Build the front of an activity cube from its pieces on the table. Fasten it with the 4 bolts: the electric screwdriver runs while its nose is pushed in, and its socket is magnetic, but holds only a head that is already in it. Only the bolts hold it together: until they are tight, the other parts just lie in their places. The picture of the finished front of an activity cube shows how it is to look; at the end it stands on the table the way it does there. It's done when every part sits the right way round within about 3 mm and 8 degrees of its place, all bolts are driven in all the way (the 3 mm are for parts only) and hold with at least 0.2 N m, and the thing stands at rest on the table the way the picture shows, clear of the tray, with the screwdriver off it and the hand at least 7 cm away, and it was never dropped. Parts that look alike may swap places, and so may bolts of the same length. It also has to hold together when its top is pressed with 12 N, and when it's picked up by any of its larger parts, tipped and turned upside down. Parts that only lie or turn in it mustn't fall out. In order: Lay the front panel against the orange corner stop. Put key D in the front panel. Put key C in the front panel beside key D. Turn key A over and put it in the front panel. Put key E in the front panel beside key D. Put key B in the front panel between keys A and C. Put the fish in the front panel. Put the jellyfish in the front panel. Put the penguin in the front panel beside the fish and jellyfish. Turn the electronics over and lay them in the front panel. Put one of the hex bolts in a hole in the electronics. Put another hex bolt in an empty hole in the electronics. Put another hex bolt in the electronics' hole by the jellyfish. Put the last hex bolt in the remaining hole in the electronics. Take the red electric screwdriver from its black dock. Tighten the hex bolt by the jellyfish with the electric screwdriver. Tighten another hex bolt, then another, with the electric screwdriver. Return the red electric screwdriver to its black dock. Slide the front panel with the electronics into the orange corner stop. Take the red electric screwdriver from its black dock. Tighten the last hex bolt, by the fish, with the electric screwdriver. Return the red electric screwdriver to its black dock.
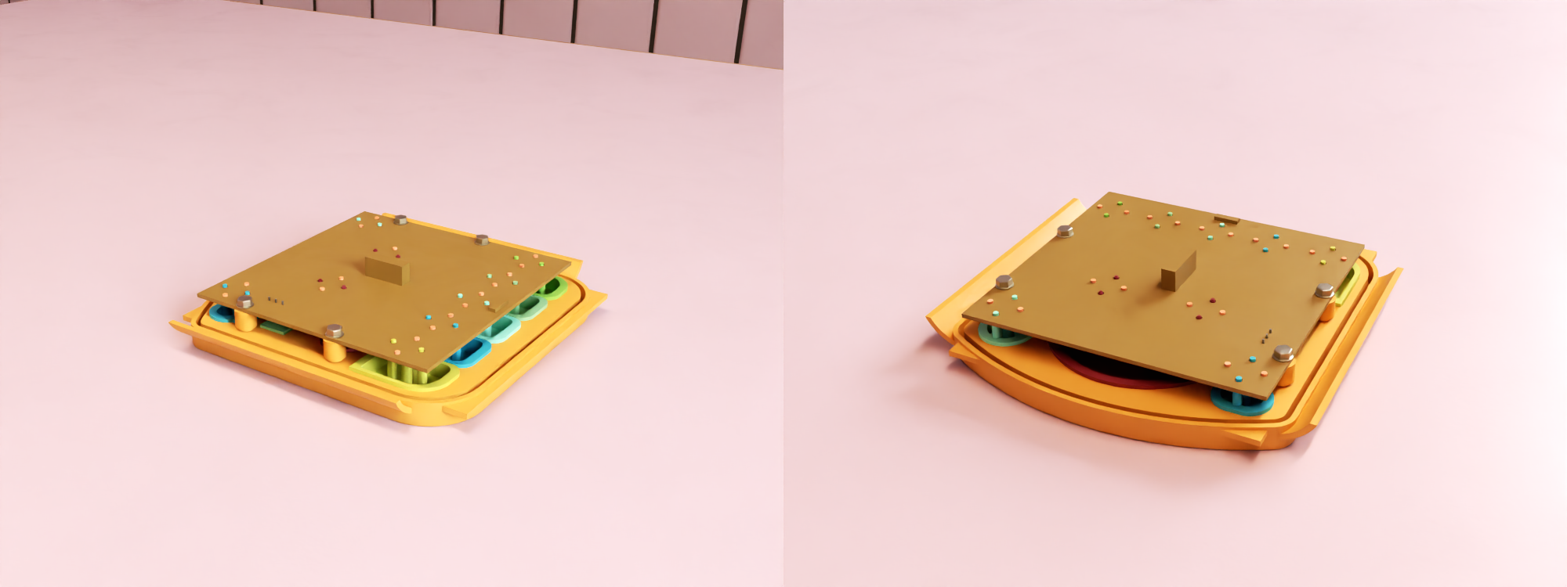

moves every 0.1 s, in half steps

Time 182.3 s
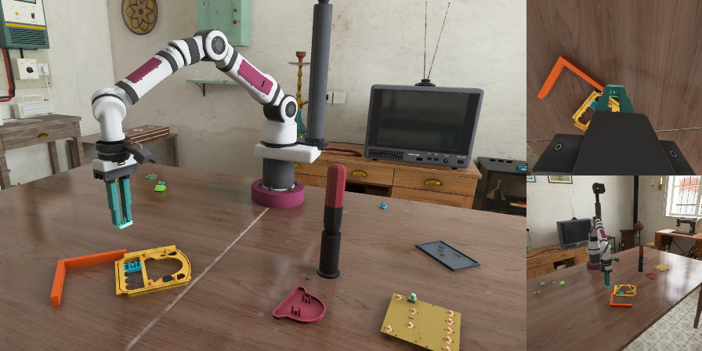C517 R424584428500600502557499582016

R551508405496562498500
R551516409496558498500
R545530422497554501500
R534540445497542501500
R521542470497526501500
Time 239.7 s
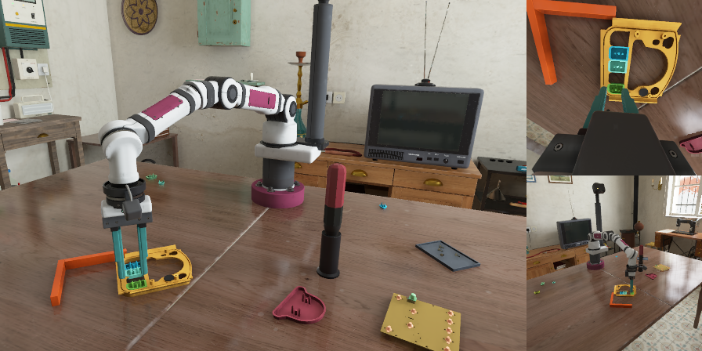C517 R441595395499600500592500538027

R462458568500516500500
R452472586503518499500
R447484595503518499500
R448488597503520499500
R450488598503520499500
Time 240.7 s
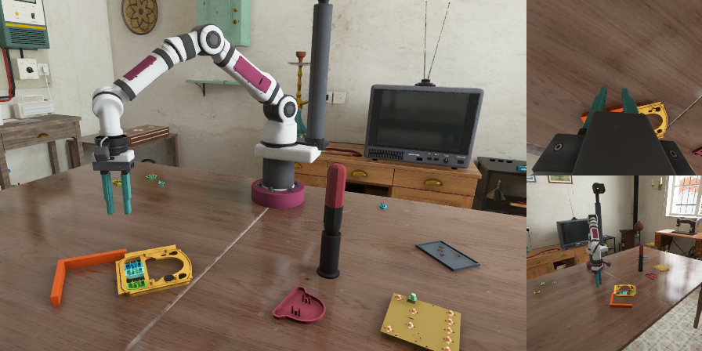C517 R416584445500600499600500503027

R451500601502522501500
R450500603503522499500
R449500604503522499500
R450500607502522501500
R452498608502522501500
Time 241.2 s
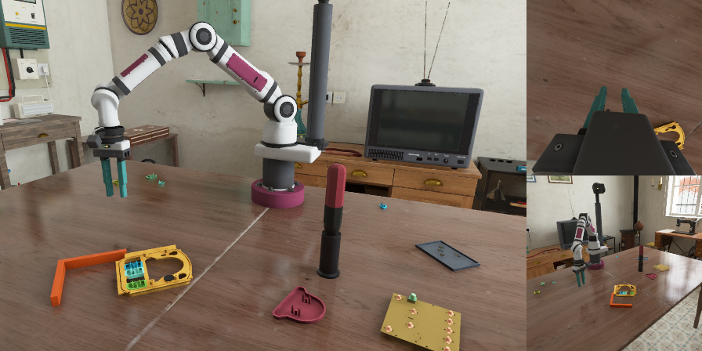C517 R404584472500600499599500483027

R451496610502522501500
R454498609502522501500
R456498605502522501500
R458498604504522500500
R458496604504522500500
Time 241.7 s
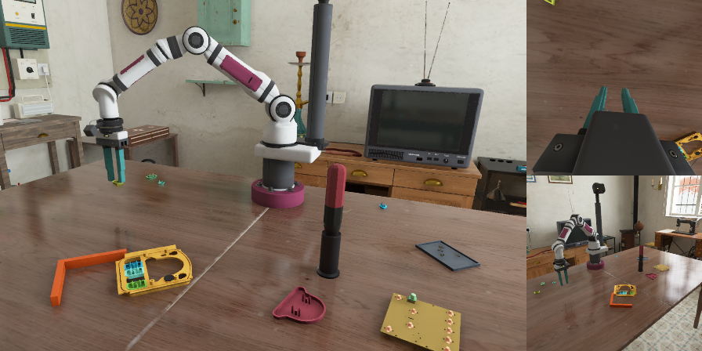C517 R394583499501600500593499464027

R457496606502522501500
R457496606502520501500
R456500605502520501500
R454502604502520501500
R456506605502520501500
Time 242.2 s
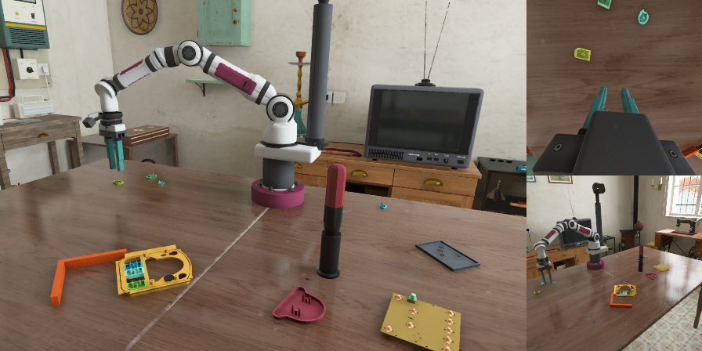C517 R383583526501600499585499448027

R458512604502518501500
R463522600502518501500
R466532592501518503500
R476538571503516503500
R489540537
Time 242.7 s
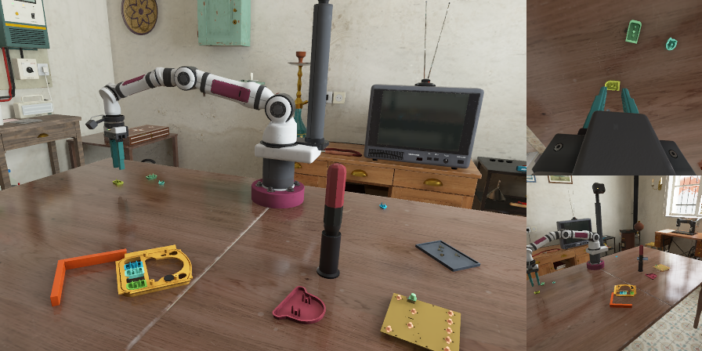C517 R376589547501600499577499436027

R496530514502504501500
R498514504
hold
hold
hold
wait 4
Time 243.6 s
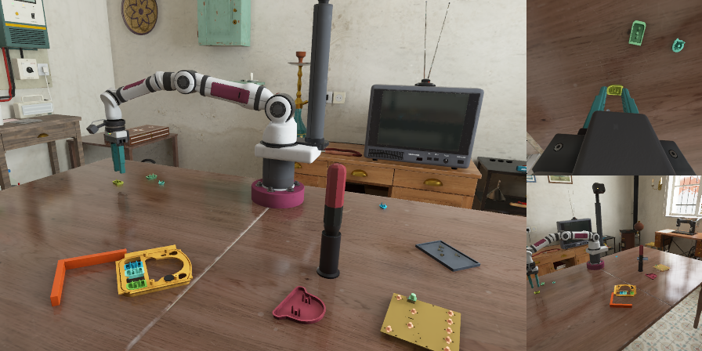C517 R376592549501600500576500435027

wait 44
R498504499
R495510496500498500500
R493518490500496500500
R492526485500494500500
R492526488
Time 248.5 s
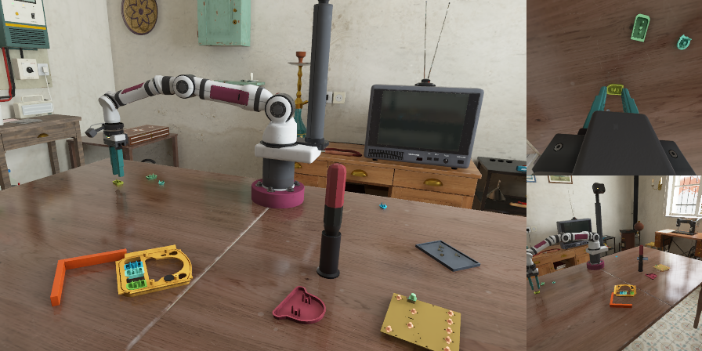C517 R374596547501600500578499437027

R494522493
R497516497499498502500
R498514499
R500508500
R500504500
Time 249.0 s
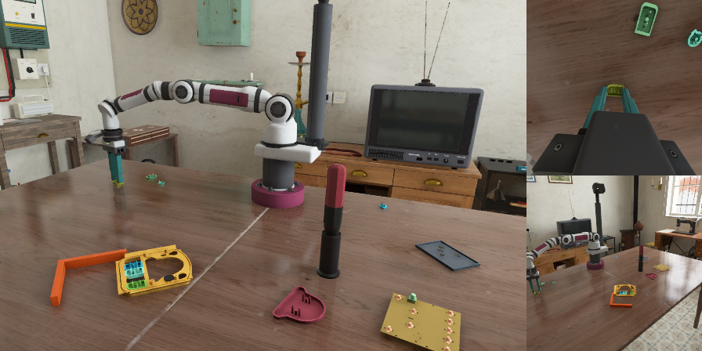C517 R374600546500600500578500438027

hold
R500500500500500500485
hold
hold
hold
hold
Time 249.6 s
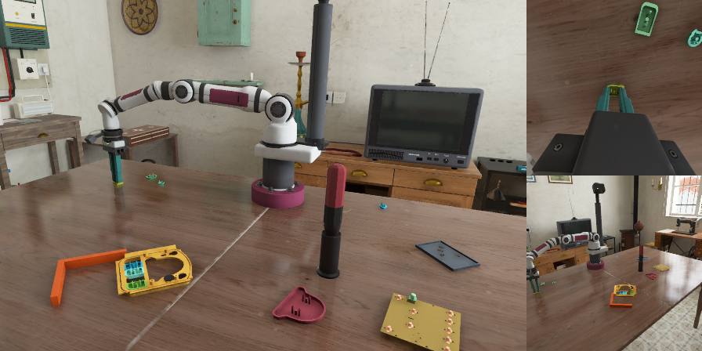C517 R374600546500600500579500438016

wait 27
R500498500
R502484501
R504466495500498500500
R513454473500492500500
R521450446501486498500
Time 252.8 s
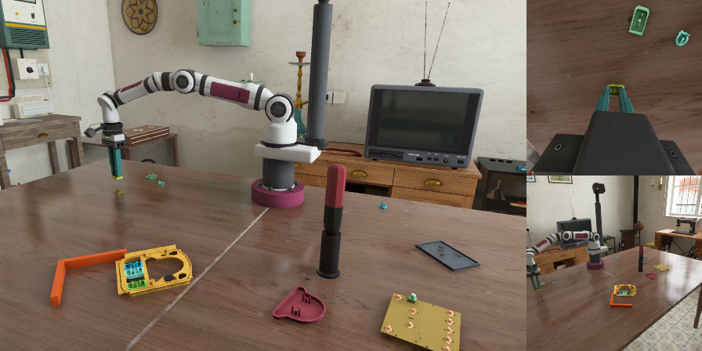C517 R375593542499600500581501441016

R531458424501482498500
R539472410499480497500
R548482401499478497500
R549488399499478497500
R544490395498478499500
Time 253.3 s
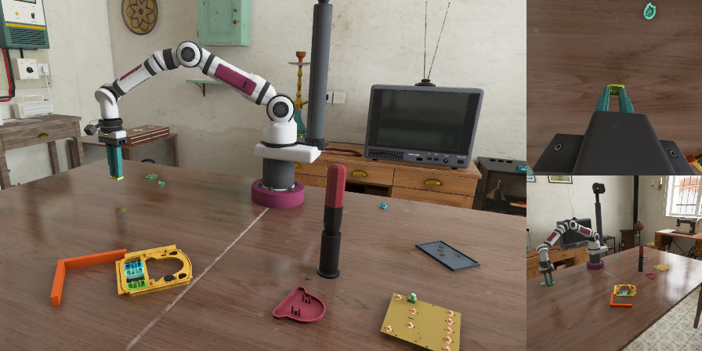C517 R385587518500600501590501457016

R542492391498476499500
R544496390499476497500
R548500392499476497500
R548500397498476499500
R546498400498474499500
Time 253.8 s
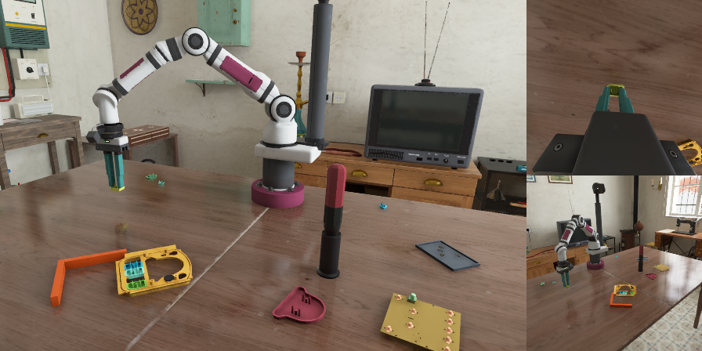C517 R395586493500600501597501476016

R544494399498474499500
R545494398499474497500
R547496398499476497500
R546498400498474499500
R550498402496474498500
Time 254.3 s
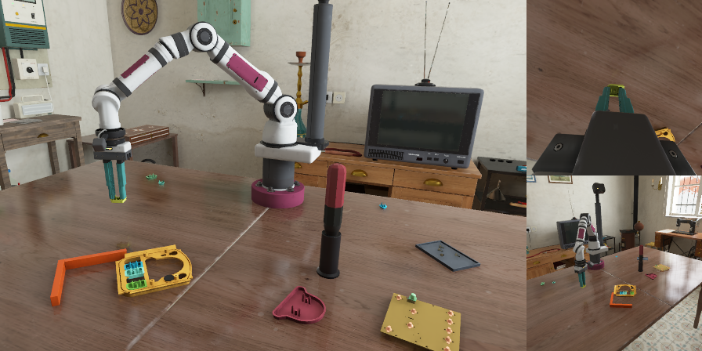C517 R408585465500600501600500501016

R552498403496476498500
R554498402498476499500
R553500399498476499500
R549500399498476499500
R547502398498476499500
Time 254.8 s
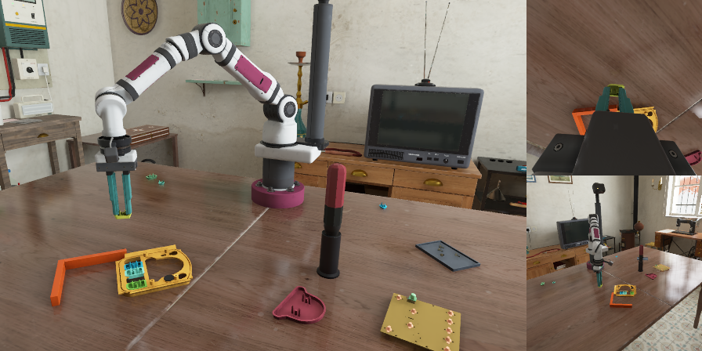C517 R420585440500600501598500522016

R548506397498478499500
R552512396498478499500
R552524407498480499500
R544534424498480499500
R528540454496486498500
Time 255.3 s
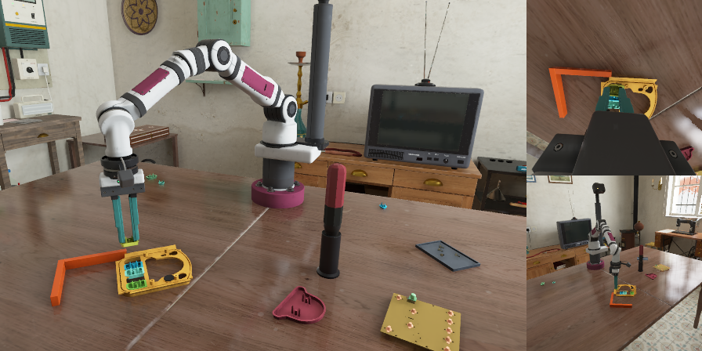C517 R432590417500600501592499539016

R514538480496492500500
R505524494497496501500
hold
hold
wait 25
R498502499
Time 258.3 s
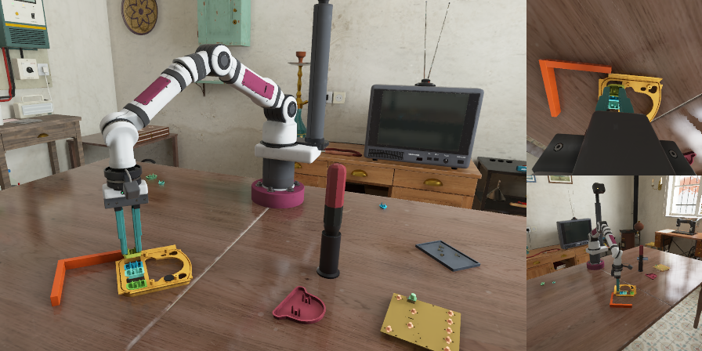C517 R433594415500600500591500541016

R499506502
R499508502
R499510502
R499510502
R499510502500502500500
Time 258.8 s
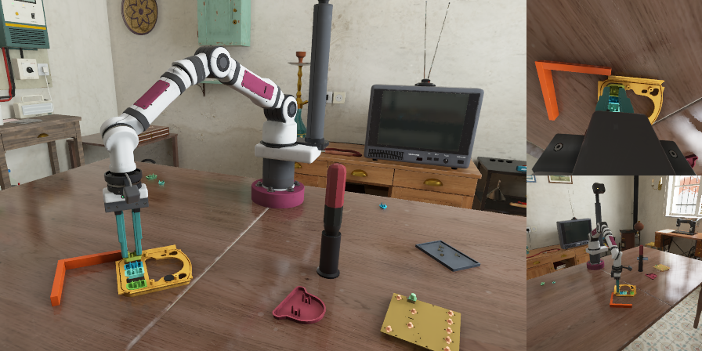C517 R433596416500600500591500541016

R499510502
R500508500
R501506498
R499506497
R498506499
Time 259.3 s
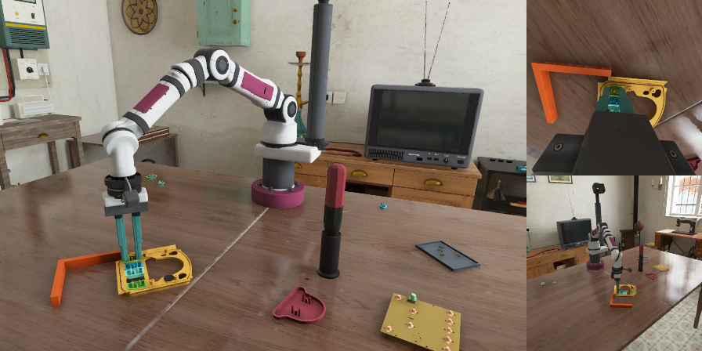C517 R433598416500600500591500541016

R500506500
hold
R500502500
R500502500500500500514
R500500500500500500506
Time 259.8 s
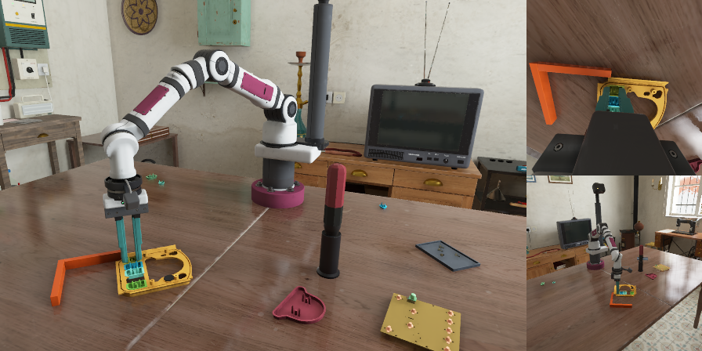C517 R433600416500600500591500541023

hold
R500500500
hold
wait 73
R502486501
R503466503500498500505
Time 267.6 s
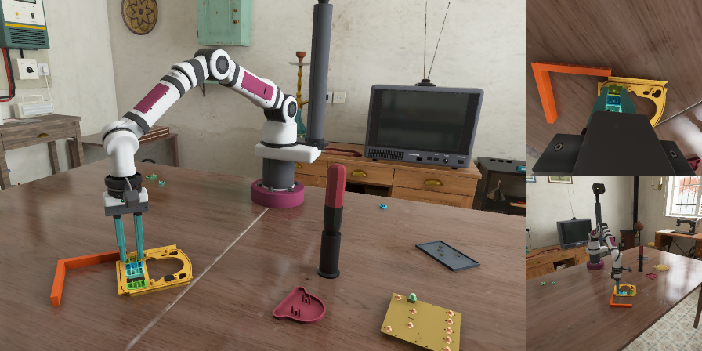C517 R433597416500600500591500541022

R494454523500496500500
R480448552500494500500
R469458576500494500500
R464470591502494501500
R464480598503494499500
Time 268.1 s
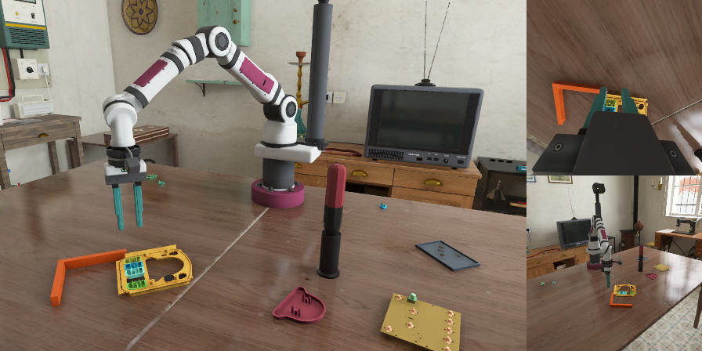C517 R427587433499600499589501545027

R462484601503492499500
R463488604503492499500
R467490604503492499500
R467496604504492502500
R466500607504492502500
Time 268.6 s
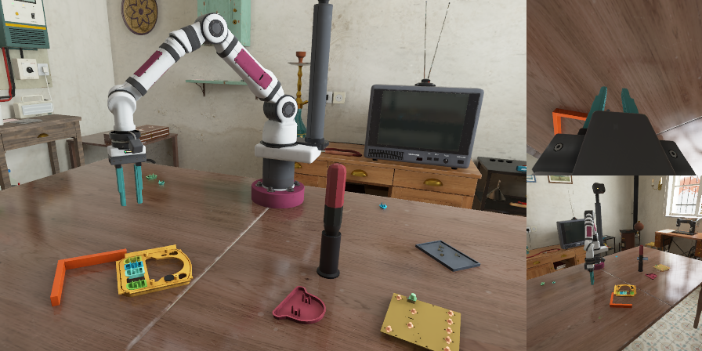C517 R418585460500600499586501552027

R466502607504492500500
R468500607503490499500
R468496607503490499500
R466492606502492501500
R468494607504492502500
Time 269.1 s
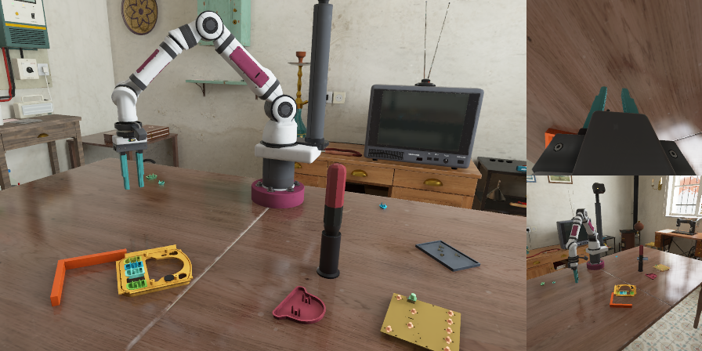C517 R411583487500600499581501558027

R470498607504492502500
R473498611503492499500
R475496616503490499500
R477496615504490502500
R477498611504492502500
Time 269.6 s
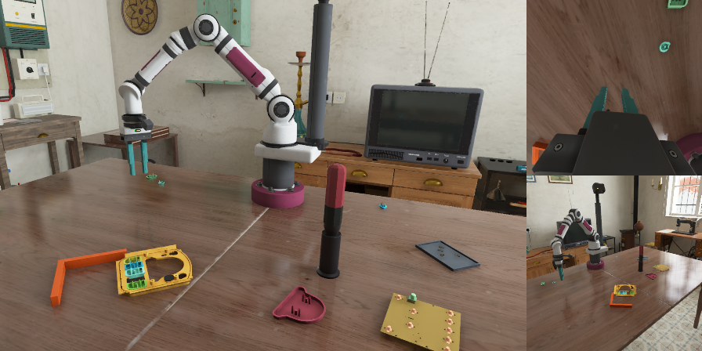C517 R405582516500600499576501565027

R474498609503492499500
R471500610503492499500
R473500611504492502500
R474502614504492502500
R477504611502492501500
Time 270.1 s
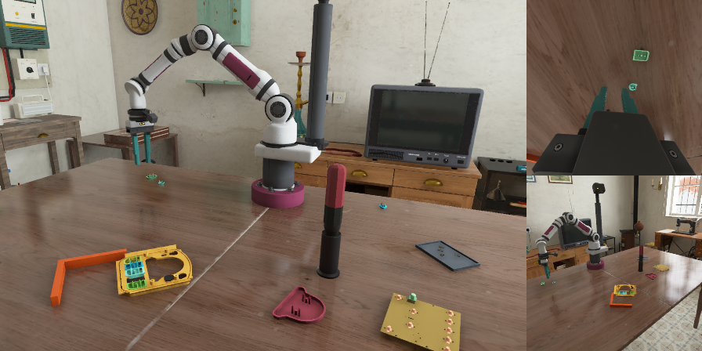C517 R399582544500600499572500570027

R482508606502492501500
R483518598504494502500
R484530592504494500500
R488540563503494499500
R495542529502496501500
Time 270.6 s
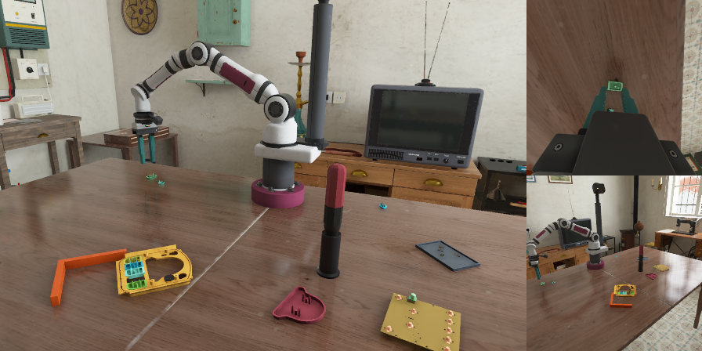C517 R396589565501600499568500574027

R498530508
hold
hold
hold
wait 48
R500502500
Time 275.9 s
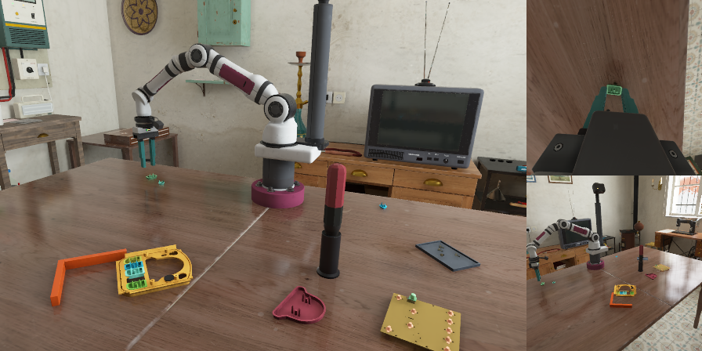C517 R396592566500600500567500574027

R503506499
R506514496500502500500
R512522492500506500500
R516528490500508500500
R513526491
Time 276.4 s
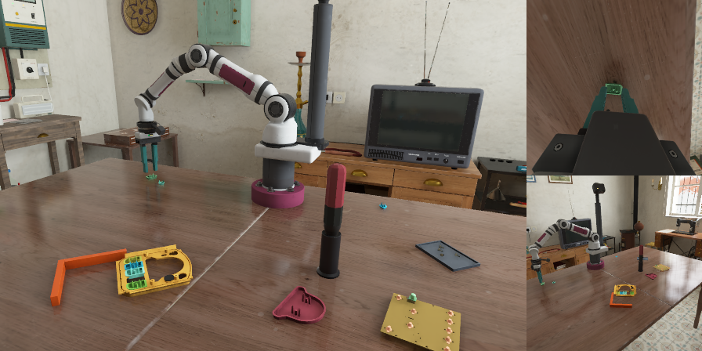C517 R398597564500600500570500571027

R507522494
R503518499
R500512500
R500508500
hold
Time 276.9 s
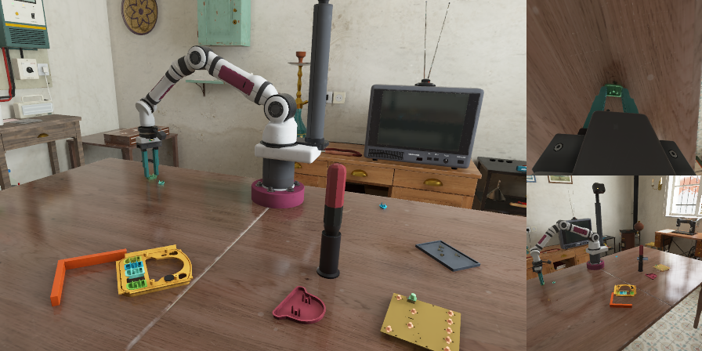C517 R399600564500600500570500571027

hold
R500498500500500500486
hold
hold
hold
hold
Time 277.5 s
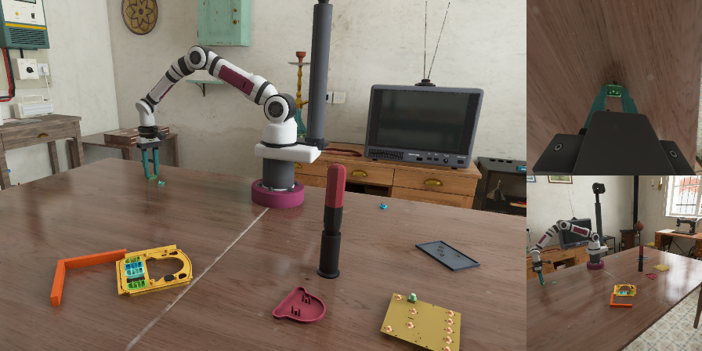C517 R399600564500600500570500571019

hold
hold
hold
R500502500500500500496
hold
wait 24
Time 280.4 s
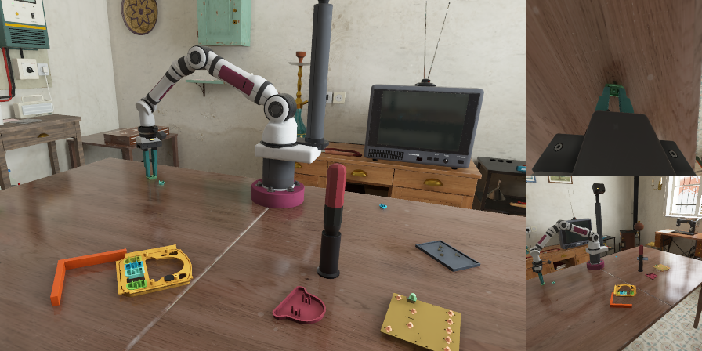C517 R399600564500600500570500571016

R502492501
R502478501500498500500
R503462484500488500500
R507452452500470500500
R511456424501460498500
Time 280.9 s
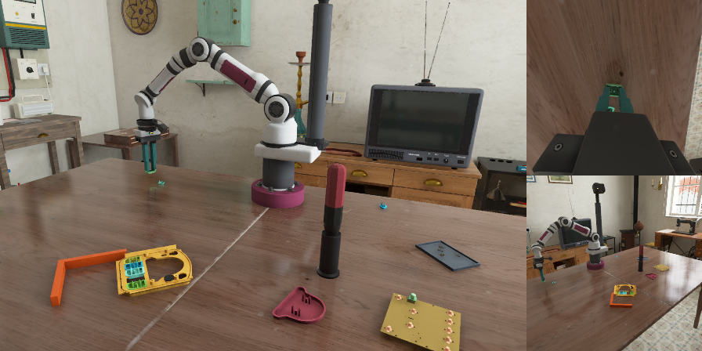C517 R399593559499600501563500578016

R512468407499456497500
R514480394499454497500
R518490389498452499500
R519494388498452499500
R521492388496450498500
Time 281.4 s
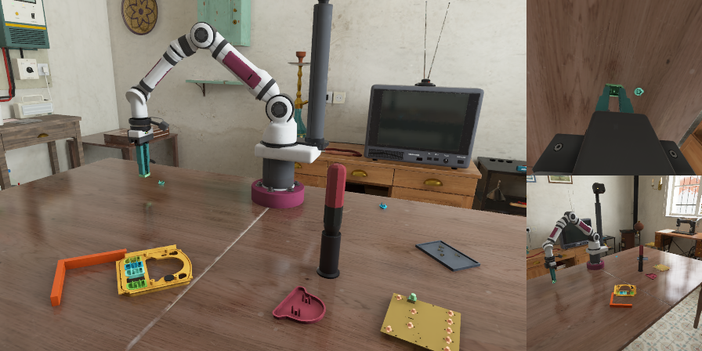C517 R403588530499600501522499598016

R520492390496450498500
R521492393498448499500
R522492391498448499500
R524494386498446499500
R525494384498446499500
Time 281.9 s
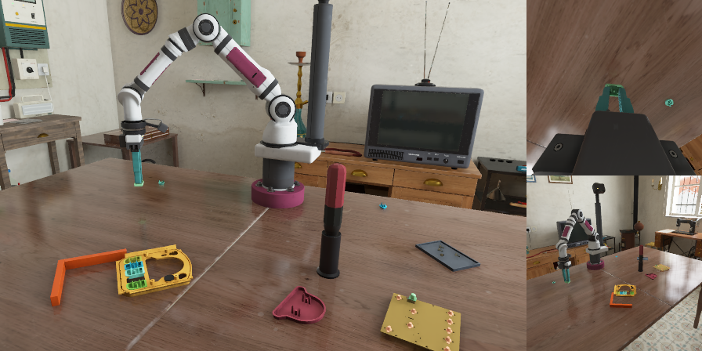C517 R408586501499600501475499597016

R526494386498446499500
R527496389498446499500
R527498389498444499500
R529500390498444499500
R533500392496446498500
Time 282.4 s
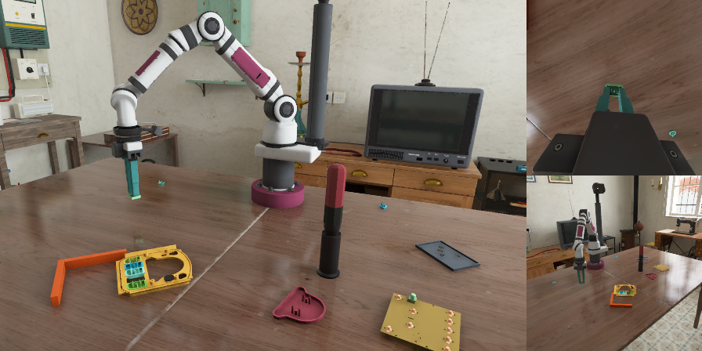C517 R414585473499600501432499573016

R534500393496446498500
R535498391498446499500
R538500390498446499500
R536498389498448499500
R537498387498448499500
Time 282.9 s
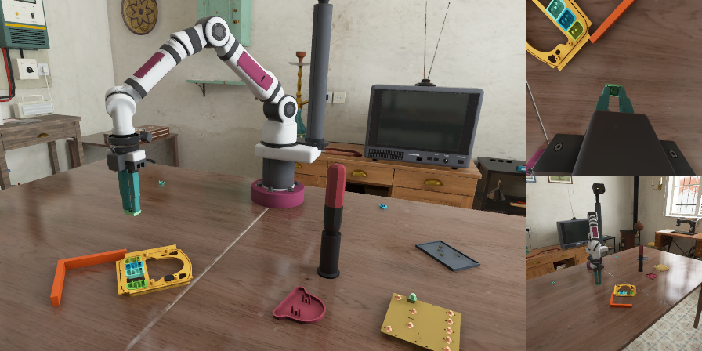C517 R423584444500600501406500534016

R538498390497450501500
R539502392497450501500
R541504393498450499500
R543508394496452498500
R542514396496454498500
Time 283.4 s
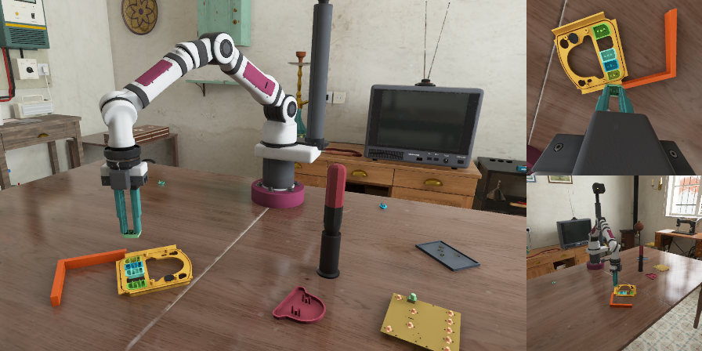C517 R433585417500600501400500490016

R539522401497456501500
R538532408497456501500
R530538430497462501500
R516540461496474500500
R505530485496486500500
